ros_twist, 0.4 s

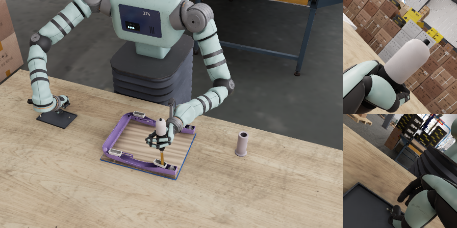R 395 -254 14, -21 -15 -97, -97 14 19, 3, tips 15 28 90, 15 50 91, 5 37 62. L 593 255 185, 71 -71 1, -71 -71 3, 0, tips 13 -32 102, 17 -37 103, 3 -36 101. Base. Camera 1477 688 1132, -71 -28 -64, -37 93 1

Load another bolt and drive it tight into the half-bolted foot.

right_twist: {linear: {x: 0.015, y: -0.015, z: -0.021}, angular: {x: 0.00, y: 0.01, z: 0.00}}
right_gripper: {position: 0.003}
right_thumb: {thumb_x: 0.000, thumb_y: 0.000, thumb_z: 0.000}
right_index: {index_x: 0.000, index_y: 0.000, index_z: 0.000}
right_middle: {middle_x: 0.000, middle_y: 0.000, middle_z: 0.000}
left_twist: {linear: {x: 0.000, y: 0.000, z: 0.000}, angular: {x: 0.00, y: 0.00, z: 0.00}}
left_gripper: {position: 0.000}
left_thumb: {thumb_x: 0.000, thumb_y: 0.000, thumb_z: 0.000}
left_index: {index_x: 0.000, index_y: 0.000, index_z: 0.000}
left_middle: {middle_x: 0.000, middle_y: 0.000, middle_z: 0.000}
cmd_vel: {linear: {x: 0.000, y: 0.000}, angular: {z: 0.000}}
